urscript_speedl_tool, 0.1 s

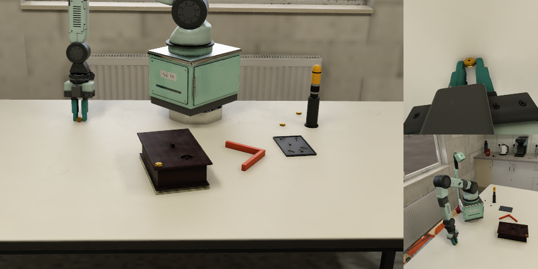R -404 696 1857, -1 99 -13, -100 0 6, 20. Camera 710, 1 38 93, 100 -2 0

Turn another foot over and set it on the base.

speedl(in_tool([-0.015, 0.004, 0.000, 0.00, -0.34, -0.01]), a=5)
rq_move(205)
